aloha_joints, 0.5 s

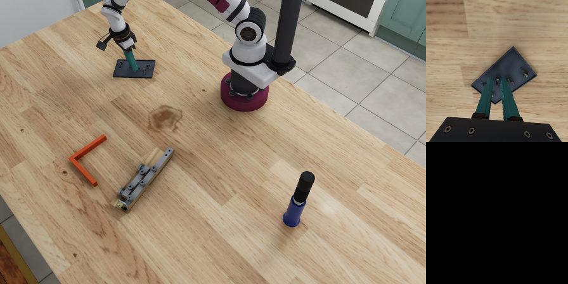R joints 57 47 93 -19 51 119, 214 -367 34, -10 1 -99, -9 -100 -1, 17. Camera 710 585 940, -41 -43 -80, -72 69 0
[1.000, 0.824, 1.626, -0.334, 0.892, 2.078, 0.21]

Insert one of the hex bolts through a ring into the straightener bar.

[0.998, 0.838, 1.617, -0.341, 0.887, 2.090, 0.21]
